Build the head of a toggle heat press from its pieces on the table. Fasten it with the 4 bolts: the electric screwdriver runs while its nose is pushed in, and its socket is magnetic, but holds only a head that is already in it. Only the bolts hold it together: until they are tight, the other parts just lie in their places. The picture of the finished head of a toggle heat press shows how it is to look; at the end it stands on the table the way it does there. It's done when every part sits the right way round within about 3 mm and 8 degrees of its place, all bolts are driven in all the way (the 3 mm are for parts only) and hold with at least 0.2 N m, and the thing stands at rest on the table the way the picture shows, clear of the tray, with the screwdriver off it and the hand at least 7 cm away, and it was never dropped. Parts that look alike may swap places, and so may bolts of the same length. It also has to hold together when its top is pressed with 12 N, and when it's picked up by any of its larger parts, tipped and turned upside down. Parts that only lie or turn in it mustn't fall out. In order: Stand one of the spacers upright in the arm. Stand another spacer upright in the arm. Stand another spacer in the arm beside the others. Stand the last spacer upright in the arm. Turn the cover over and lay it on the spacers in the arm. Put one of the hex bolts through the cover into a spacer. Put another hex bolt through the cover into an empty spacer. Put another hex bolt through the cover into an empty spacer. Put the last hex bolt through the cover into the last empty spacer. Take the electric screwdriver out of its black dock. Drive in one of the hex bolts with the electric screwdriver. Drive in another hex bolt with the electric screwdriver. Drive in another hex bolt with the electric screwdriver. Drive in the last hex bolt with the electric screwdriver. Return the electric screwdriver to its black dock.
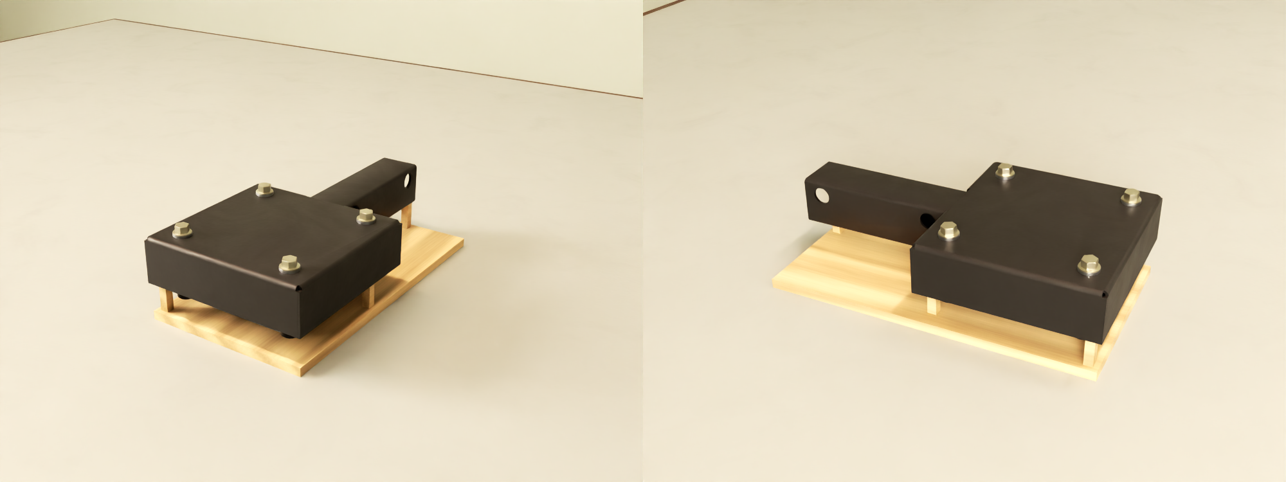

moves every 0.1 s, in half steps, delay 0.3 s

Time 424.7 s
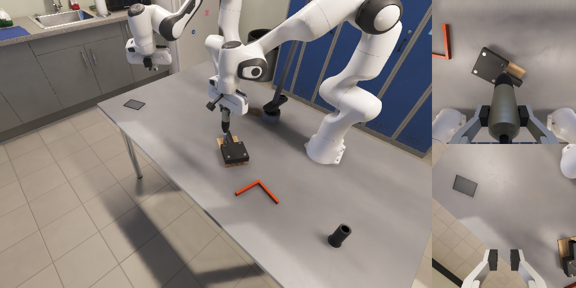C544 R425633515500597526600500500016e509547580 L515650450498600498430500572036e625549455

hold
hold
L500506500
hold
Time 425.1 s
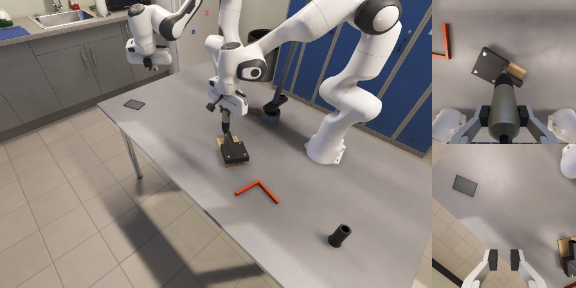C544 R425633515500597526600500500016e509547580 L515651450499600498430501572036e624549455

hold
L500506500
hold
hold
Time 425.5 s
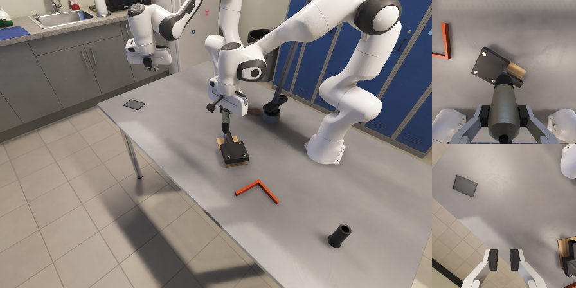C544 R425633515500597526600500500016e509547580 L515651450499600498430501571036e624549455

L499506502
hold
hold
L500506500
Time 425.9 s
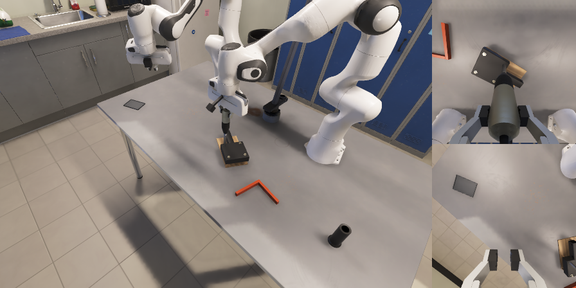C544 R425633515500597526600500500016e509547580 L515651450499600498430501572036e624549455

hold
hold
L500508500
hold
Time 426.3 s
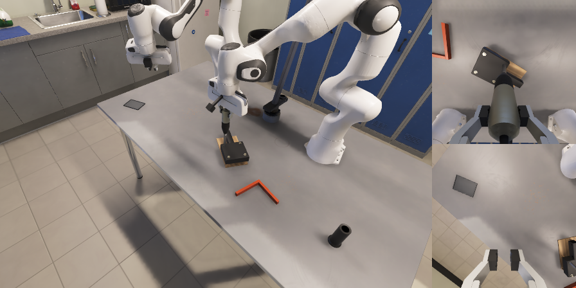C544 R425633515500597526600500500016e509547580 L515651450499600498430501572036e624549454

hold
hold
hold
hold
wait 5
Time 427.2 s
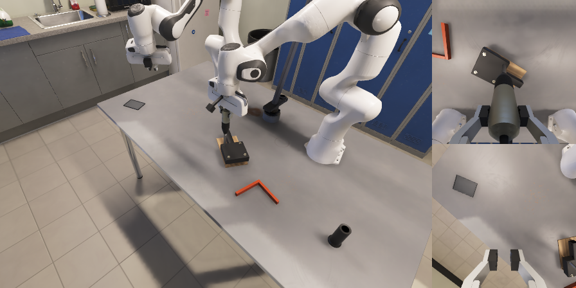C544 R425633515500597526600500500016e509547580 L515652450499600498430501572036e624549454

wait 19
L500506500
L500498500
L500490500
L499476502
L500462500
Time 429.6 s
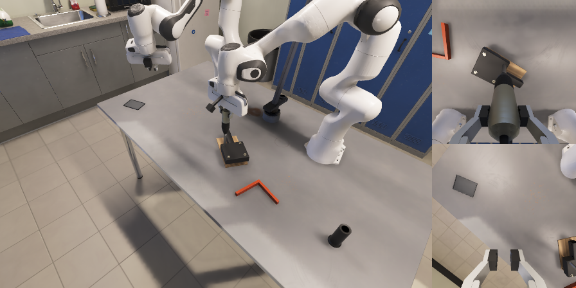C544 R425633515500597526600500500016e509547580 L515652450499600498430501572036e624549454

L509448484
L524450460500498500500
L538456435500496500500
L547464419500494500500
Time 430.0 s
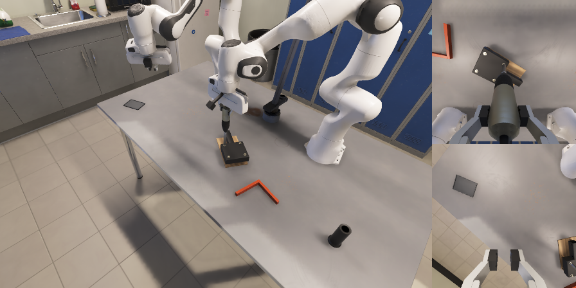C544 R425633515500597526600500500016e509547580 L515647450498600498430500572036e626548456

L552468410500494500500
L554468409500494500500
L554470409498494499500
L554470409498494499500
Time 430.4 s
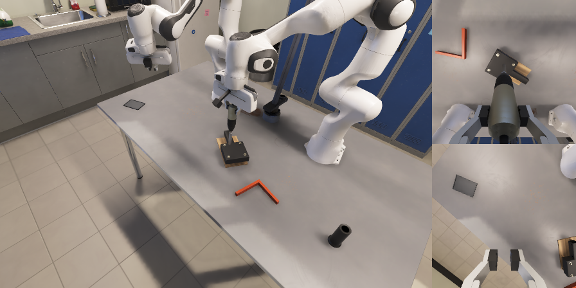C544 R425633515500597526600500500016e509547580 L522639438498600498429500570036e635548459

L554474411
L555478413500494500500
L560482414
L562484414501494498500
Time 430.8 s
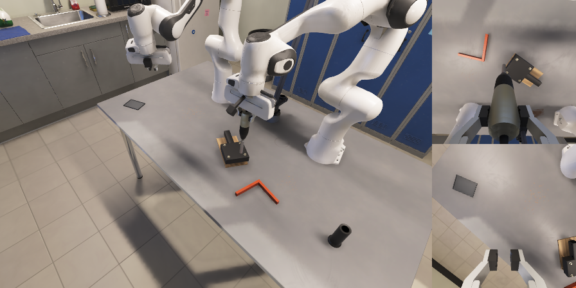C544 R425633515500597526600500500016e509547580 L534633419498600498426500567036e643548462

L564488415498494499500
L564492415498494499500
L565494416500494500500
L568496419500494500500
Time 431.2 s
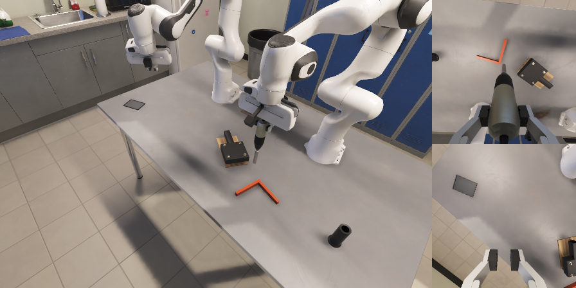C544 R425633515500597526600500500016e509547580 L546629401498600499424499565036e647548463

L570498423498494499500
L574502424498494499500
L577504427500494500500
L579504431500494500500
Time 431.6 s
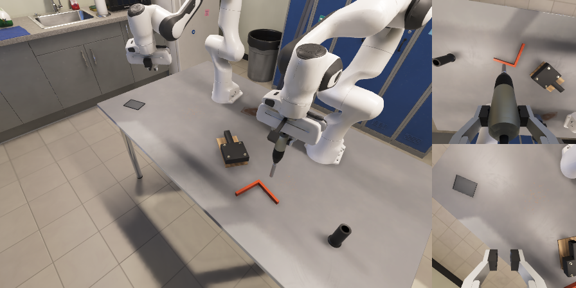C544 R425633515500597526600500500016e509547580 L560628383498600499421499562036e648548462

L582506434498494499500
L587510438498494499500
L587512443500494500500
L590510449500494500500
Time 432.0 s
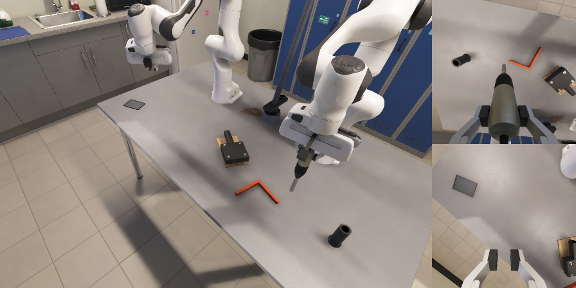C544 R425633515500597526600500500016e509547580 L577629367498600499419499559036e649548461

L593512451498494499500
L596516454498494499500
L589518459500494500500
L579516465500494500500
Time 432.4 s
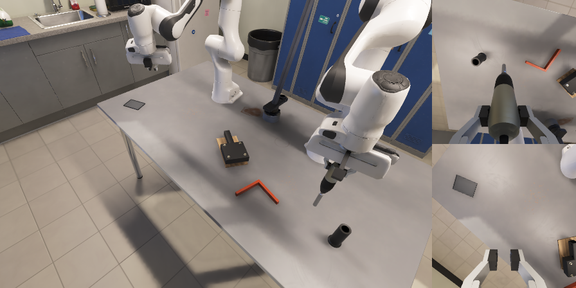C544 R425633515500597526600500500016e509547580 L595632355498600499417499555036e649548459

L556510475
L537504485498498499500
L518500492
hold
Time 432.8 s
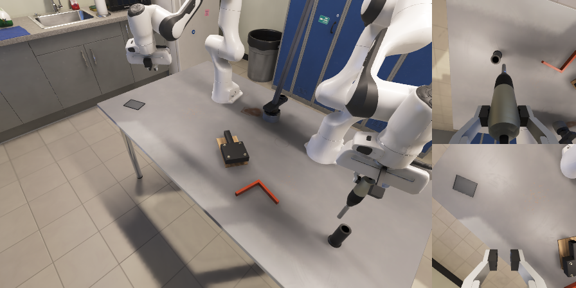C544 R425633515500597526600500500016e509547580 L614635346498600499415499552036e650548456

hold
hold
hold
hold
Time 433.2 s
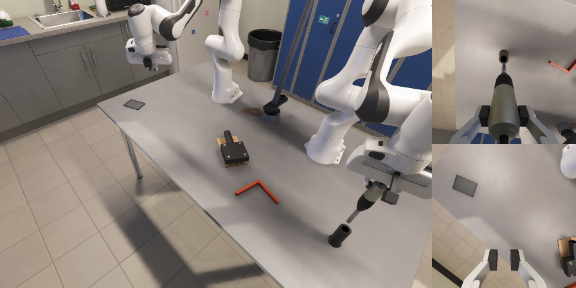C544 R425633515500597526600500500016e509547580 L619636344499600498414500551036e650548455

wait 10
L495500493
L489502482
L487516478
L490532481
L494552489
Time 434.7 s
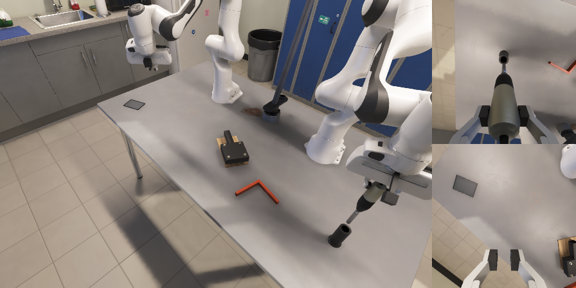C544 R425633515500597526600500500016e509547580 L619637343499600498414500551036e649548455

L498562496
L500566500
L500564500
L497554500
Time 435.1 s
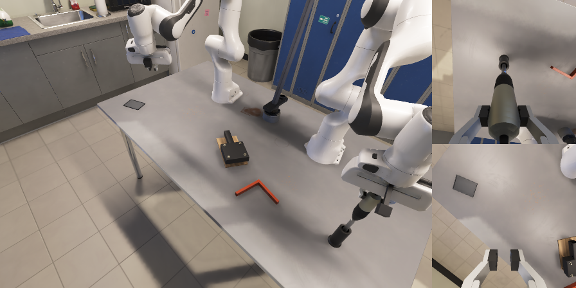C544 R425633515500597526600500500016e509547580 L617645340499600498414500551036e646547448

L500538500
L500518500
L500506500
hold
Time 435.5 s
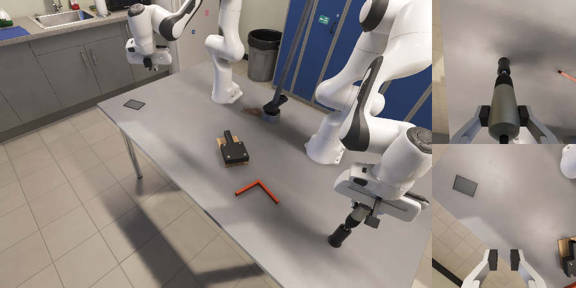C544 R425633515500597526600500500016e509547580 L617658340499600498414500551036e642548441

hold
L500498500
hold
hold
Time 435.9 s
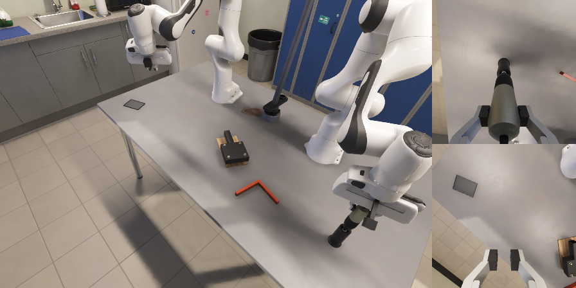C544 R425633515500597526600500500016e509547580 L617660340499600498414500551036e641548440

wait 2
L500498500
L503502500
L503506500
L503508500
L501506498
L500506500
L500506500
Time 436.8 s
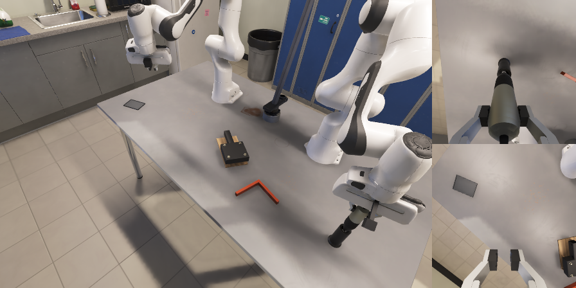C544 R425633515500597526600500500016e509547580 L617661340499600498414500551036e641548439

L500506500
L500504500
L499504502
L500504500
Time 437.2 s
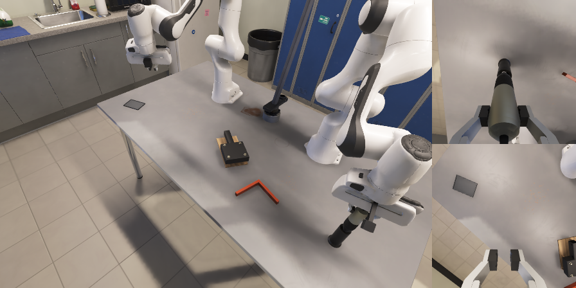C544 R425633515500597526600500500016e509547580 L617663339499600498414500551036e640548438

hold
L502500501
hold
hold
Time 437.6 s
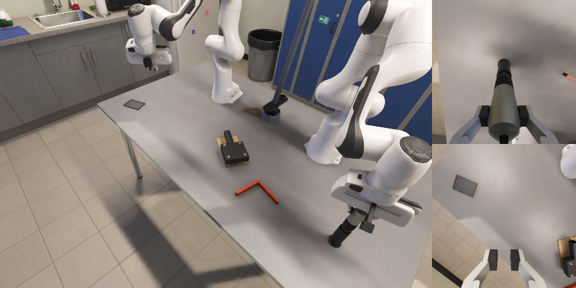C544 R425633515500597526600500500016e509547580 L617664340498600498414500551036e640549437

hold
L501500498501498498520
hold
hold
hold
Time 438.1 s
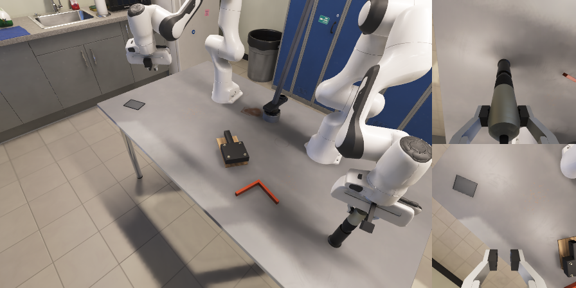C544 R425633515500597526600500500016e509547580 L617664340498600498414500551036e640549437

hold
hold
L499498502
L500490500
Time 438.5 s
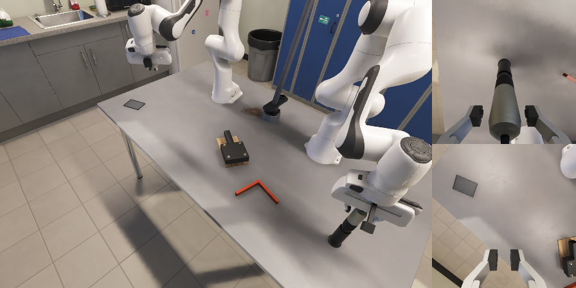C544 R425633515500597526600500500016e509547580 L617664339499600498414500551056e639549437

L500478500
L500460500
L500448500
L500444497
L501450498
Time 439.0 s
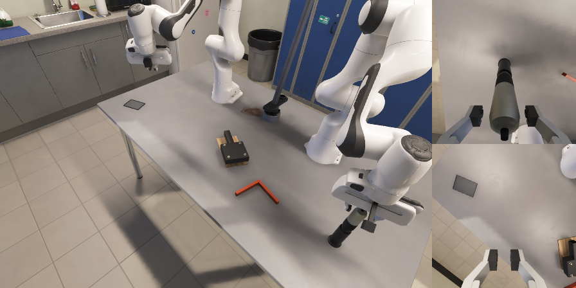C544 R425633515500597526600500500016e509547580 L617662340499600498414500551056e640548438

L500462500
L500476500
L499492502500502500500
hold
